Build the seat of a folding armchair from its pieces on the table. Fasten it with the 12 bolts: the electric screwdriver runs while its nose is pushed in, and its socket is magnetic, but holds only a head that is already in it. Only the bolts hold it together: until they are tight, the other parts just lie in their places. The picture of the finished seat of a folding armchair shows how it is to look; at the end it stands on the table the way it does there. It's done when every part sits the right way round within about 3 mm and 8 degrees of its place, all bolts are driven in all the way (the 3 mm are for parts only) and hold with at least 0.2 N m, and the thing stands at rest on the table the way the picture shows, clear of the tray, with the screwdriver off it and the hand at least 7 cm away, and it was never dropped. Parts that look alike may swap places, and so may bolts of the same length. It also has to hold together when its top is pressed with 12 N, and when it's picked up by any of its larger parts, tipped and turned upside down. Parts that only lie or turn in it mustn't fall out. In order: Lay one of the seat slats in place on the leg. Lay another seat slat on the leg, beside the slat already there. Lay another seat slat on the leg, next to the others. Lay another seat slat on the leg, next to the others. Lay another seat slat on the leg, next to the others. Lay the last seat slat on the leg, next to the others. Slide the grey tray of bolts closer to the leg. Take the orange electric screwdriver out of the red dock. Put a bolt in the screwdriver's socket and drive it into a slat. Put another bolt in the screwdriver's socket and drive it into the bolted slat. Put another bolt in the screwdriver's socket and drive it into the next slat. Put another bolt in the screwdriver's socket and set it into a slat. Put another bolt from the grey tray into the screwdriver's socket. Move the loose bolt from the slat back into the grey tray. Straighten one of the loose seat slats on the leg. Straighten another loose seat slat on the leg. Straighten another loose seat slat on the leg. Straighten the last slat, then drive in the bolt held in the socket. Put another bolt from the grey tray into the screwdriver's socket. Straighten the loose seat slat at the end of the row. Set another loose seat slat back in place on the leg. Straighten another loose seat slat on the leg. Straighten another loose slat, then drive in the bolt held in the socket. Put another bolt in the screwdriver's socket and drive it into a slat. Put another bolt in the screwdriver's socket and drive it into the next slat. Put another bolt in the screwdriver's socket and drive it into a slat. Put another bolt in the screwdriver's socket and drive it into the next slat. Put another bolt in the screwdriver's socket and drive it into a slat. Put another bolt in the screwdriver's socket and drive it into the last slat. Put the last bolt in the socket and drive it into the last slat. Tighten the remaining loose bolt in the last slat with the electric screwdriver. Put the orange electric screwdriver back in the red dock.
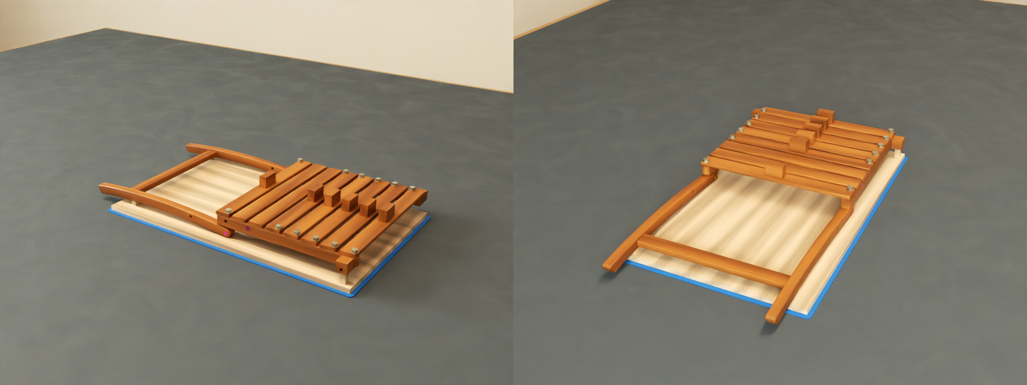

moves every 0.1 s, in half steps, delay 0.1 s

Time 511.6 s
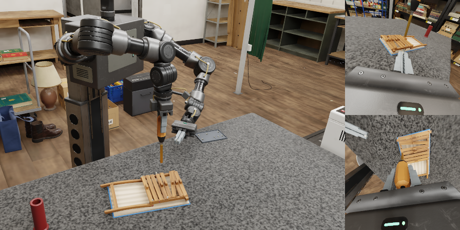C527 R498640520500600500529500404031e447550495 L514680554466516407406500534002e550629666

R538452586
R541474593
R545490593
R543498589
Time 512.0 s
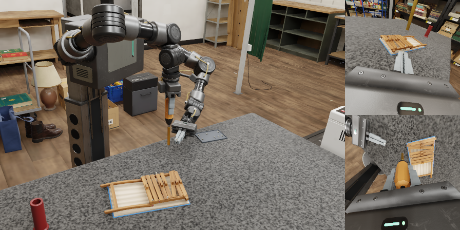C527 R506632537500600499529499404031e458545507 L514680554466516407406500534002e550629666

R536504578
R528506563e542500544
R519508546
R513508529
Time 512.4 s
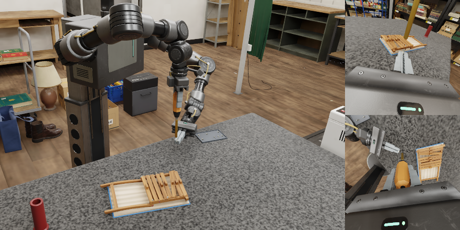C527 R513633552500600499529500404031e468545516 L514680554466516407406500534002e550629666

hold
R502500504
hold
hold
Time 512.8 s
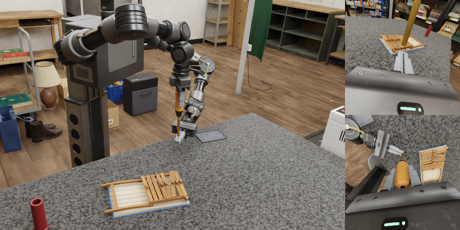C527 R514634555500600500529500404031e469546517 L514680554466516407406500534002e550629666

hold
hold
hold
R498498500
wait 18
R498502500
R494508499
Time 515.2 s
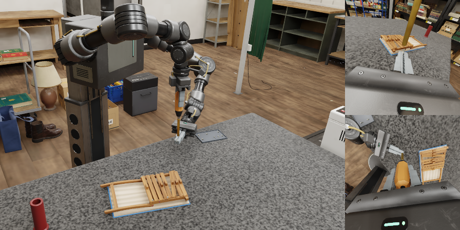C527 R514634555500600500529500404031e469546517 L514680554466516407406500534002e550629666

R494512497
R498512496
R500508496 L500498500
R500506496
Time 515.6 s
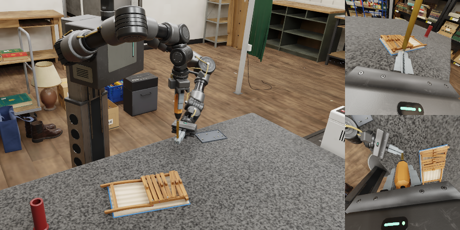C527 R514637554500600500529500404031e469548516 L514680554466516407406500534002e550629666

R498502500
R495500506
R496500504
R494500499
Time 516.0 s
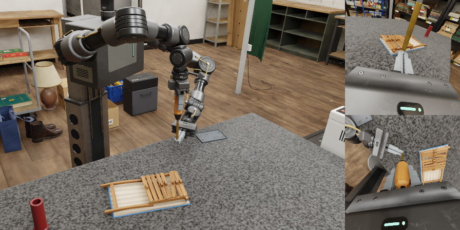C527 R513638554500600500530500404031e469548516 L514680554466516407406500534002e550629666

R498500496
R502500496
R504500500
R504500504
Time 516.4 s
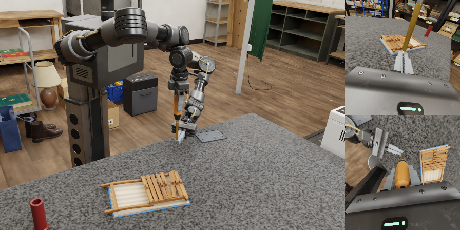C527 R513638554500600500529500404031e469549516 L514680554466516407406500534002e550629666

R499500506
R494500501
R496500498
R501500494
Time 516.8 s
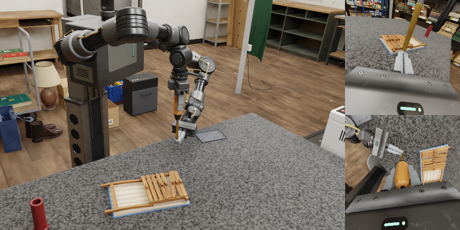C527 R513638554500600500529500404031e469549516 L514680554466516407406500534002e550629666

R504500500
R503500506
R499502508
R498502504
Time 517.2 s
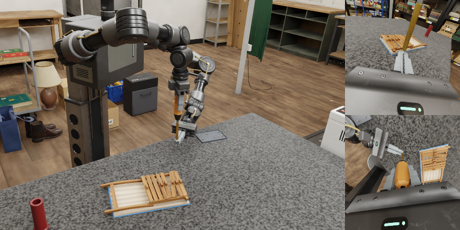C527 R513638554500600499529499404031e470549516 L514680554466517407406500534002e550629666

R498502496
R501502490
R501502490
hold
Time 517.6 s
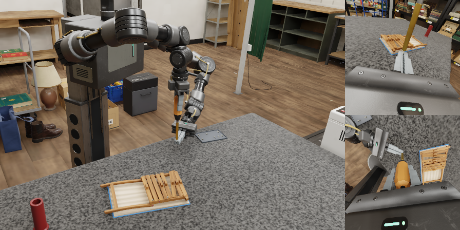C527 R513638554500600501530501404031e469549515 L514680554466517407406500534002e550629666

R500502498
hold
hold
hold
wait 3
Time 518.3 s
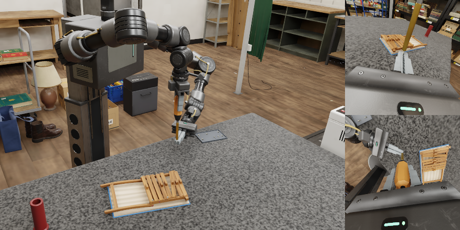C527 R513638553500600501530501404031e469549515 L514680554466517407406500534002e550629666

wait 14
R498502502
R498504504
R497508506
R498510504
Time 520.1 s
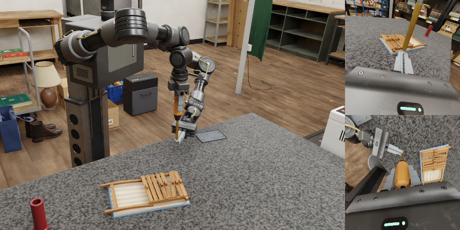C527 R513639554500600500529500404031e469549516 L514680554466517407406500534002e550629666

R498510502
R498508500 L498494500496500502500
R500506498 L498492498488500503500
L498490498481500506500
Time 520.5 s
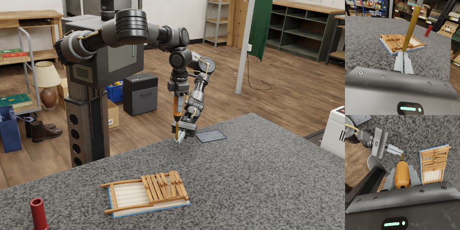C527 R513640554500600500530500404031e470550516 L514680554466514407406500534002e550630666

L498488496477500508500
L498490496477500508505
L500490498485500507500
R498504500
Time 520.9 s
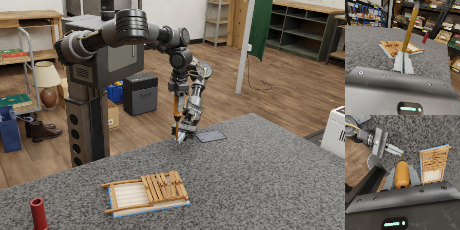C527 R513640554500600500530500404031e470550516 L514679554465501406406500535003e546636667

R498500500
R498496500 L498494500498500500500
R498496500
hold
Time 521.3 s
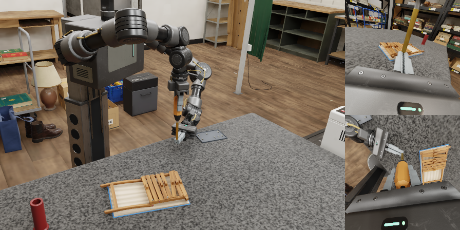C527 R513638554500600500530500404031e469549515 L514678554465500406406500535002e546637667

L500498500
L500498500498500500505
hold
hold
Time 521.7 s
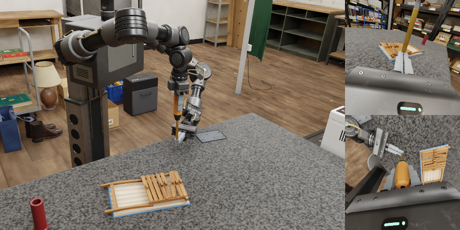C527 R513638554500600500529500404031e469549515 L514678553465500406406501535002e546637667

L500498500500500502500
hold
hold
hold
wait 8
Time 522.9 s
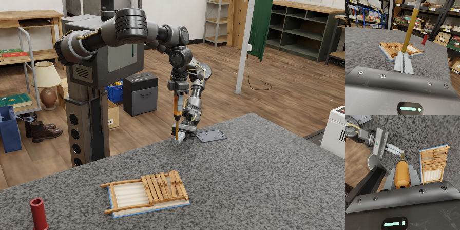C527 R513638554500600500529500404031e469549515 L514679553465500406406500535002e546637667

hold
hold
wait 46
L498498500498500500515
L498498500498500500510
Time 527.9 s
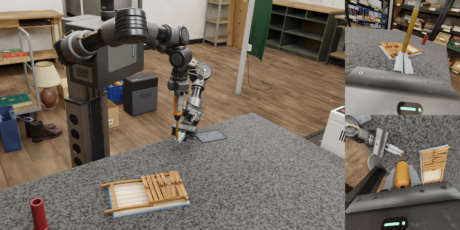C527 R513638554500600500529500404031e469549515 L514679553465500406406500535002e546637667

hold
L498498502
R500498502 L502498504
R500486502 L505500515
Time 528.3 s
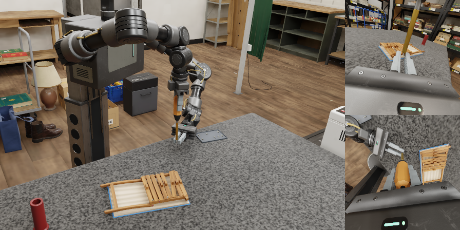C527 R513638554500600500529500404031e469549516 L514679553466500406406500534011e545638667

R498474498 L510506525502500500500
R493462489 L518514538508496499500
R487460473 L524516541519492494505
R475474445e455480465 L529512535535486489500
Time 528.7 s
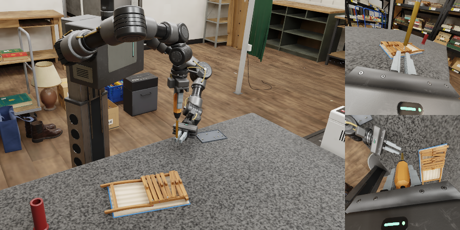C527 R512634553500600500529500404031e466545514 L517680559467503406406500533012e548635673

R464490420 L530508525550480485500
R455498405 L532506521560476484500e547394497
R453498405 L532506523564474486500
R455496409 L534504525563474490500
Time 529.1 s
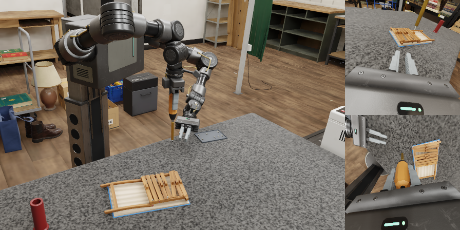C527 R505632537500600500529500404031e454545503 L523682564482538409402499519017e557616673

R462496422 L535502530563470492500
R471498445 L541502532563466496500
R481500466 L543504534560462500503e493388409
R492500483 L543504534556456504500
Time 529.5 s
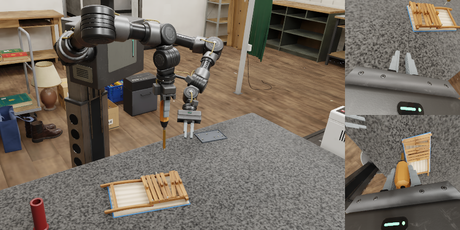C527 R498632523500600500529500404031e445546496 L530682570501573431400499497017e559595661

L539504536554452507497
L537504536549446511500
L537504534547444515500
L533504533542442518500
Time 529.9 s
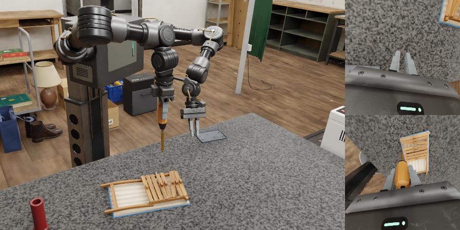C527 R498632521500600500529500404031e445546496 L538683577514592462406499465014e554583646

L529502533538442522500
L527500531534442525500e483492468
Re498496504 L525502529530448525500
L520508522522460520500
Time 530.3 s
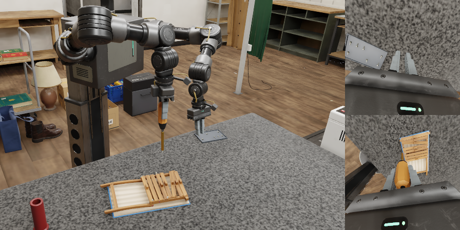C527 R498632521500600500529500404031e444546496 L544684584508599490427499432014e551581639

L513512513515472514500
L503522506507486507500
L500524502
hold
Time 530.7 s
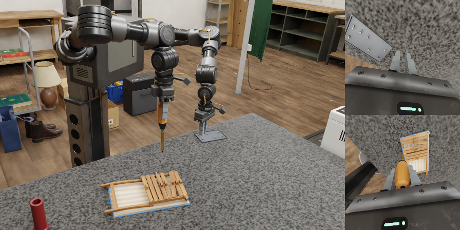C527 R498632521500600500529500404031e444545496 L546687586500600500440500420014e550585638

hold
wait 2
L500500500
hold
R498498500 L498500498 B500500496
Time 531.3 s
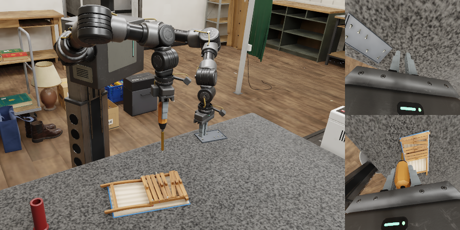C527 R498632521500600500529500404031e444545496 L546688586500600500440500420014e550585637

R488496495500502500500 L495500489500502500500 B500500486
R473496485500506500500 L487500473500506500500 B500500472
R458498474500510500500 L478498456500510500500 B500500459
R447500469500512500500 L471498449500510500500 B500500449
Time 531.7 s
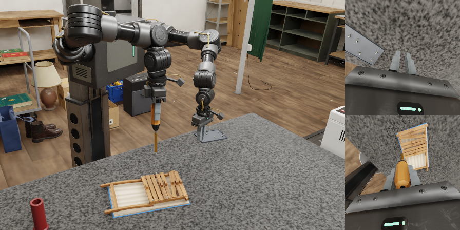C527 R485632514500600499519499402031e429546492 L540688572500600500431499428014e547586623

R446500473500512500500 L471498453500510500500 B500500441
R453496483500510500500 L474498461500510500500 B500500433
R465496490500508500500 L477498472500510500500 B500500429
R472496495500506500500 L480498480 B500500427
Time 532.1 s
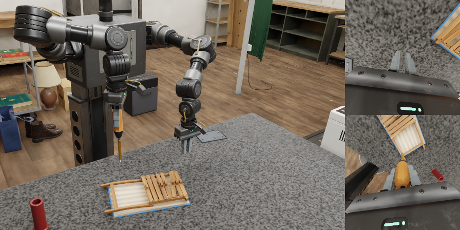C527 R454632501500600500495500400031e401547490 L522688545499600500416499446014e539587600

R480498498 L487500489500504498500 B500500426
R488496501500502500500 L492500495 B500500428
R500496502 L500500502500500500500 B500500433
R514496501500498500500 L511498509498498502500 B500500440
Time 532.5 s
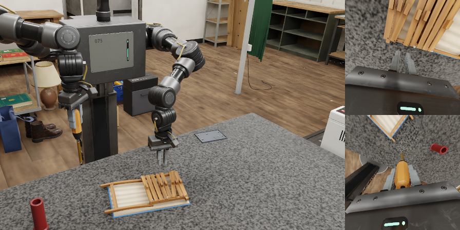C527 R416632497500600500468500405031e358547501 L493688521500600501404500470014e520587566

R526498503500496500500 L521500514498496502500 B500500447
R536498502500492500500 L530500517500492500500 B500500458
R544498498500490500500 L536500520500490500500 B500500470
R553496495500490500500e553488495 L546500525500490500500 B500500483
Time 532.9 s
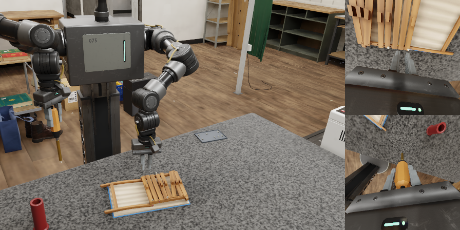C527 R404632498500600500460500408031e346547508 L483688515500600500402500479014e516587556

R559498496500490502500 L552500527500490500500
R557496498498490502500 L550500527500490500500
R544496500498490500500 L538498522500490500500
R524498500 L521498514
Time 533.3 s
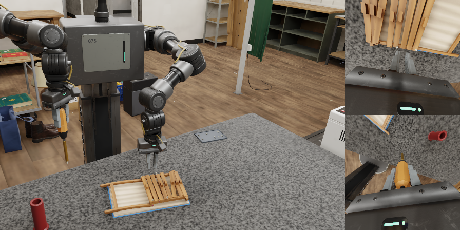C527 R413632497499600500465499406031e355545509 L491688519500600500404500473014e525586558

R506498499 L505498507500498500500
hold
L500500500
hold
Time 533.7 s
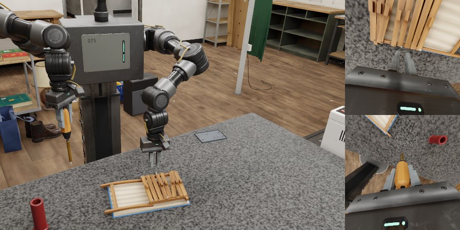C527 R414632497500600500466500406031e356546509 L491688520500600500404500472014e526586559

hold
hold
hold
hold
